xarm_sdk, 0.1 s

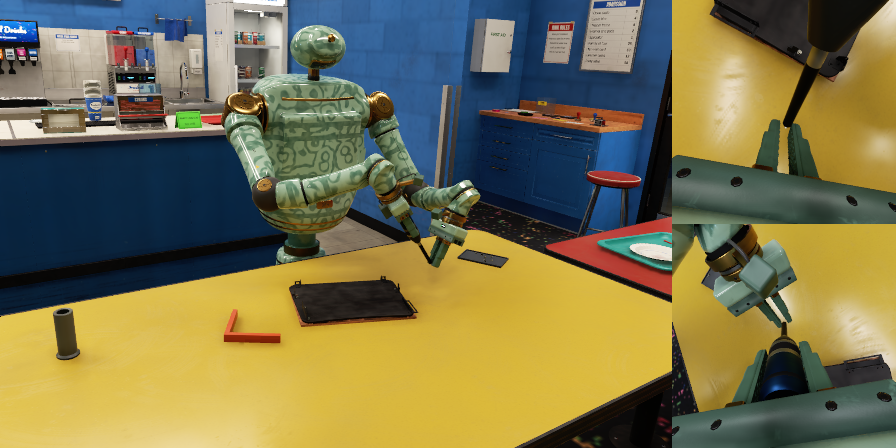R 483 85 195, 5 58 -82, 93 -32 -17, 36. L 491 174 84, -4 -39 -92, -100 8 1, 12. Base. Camera 1610 -864 661, -81 50 -30, 52 85 3
right.set_servo_cartesian([482.9, 84.5, 194.9, -168.4, -33.7, 64.7])
right.set_gripper_position(280)
left.set_servo_cartesian([491.2, 173.7, 84.0, 179.4, -23.0, -94.4])
left.set_gripper_position(90)
base.move(0.0, 0.0, 0.0)

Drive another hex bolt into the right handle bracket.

right.set_servo_cartesian([482.5, 84.5, 196.4, -168.2, -33.7, 64.7])
right.set_gripper_position(2)
left.set_servo_cartesian([491.1, 174.2, 84.1, 179.5, -23.0, -94.4])
left.set_gripper_position(89)
base.move(0.1, -0.1, 0.0)
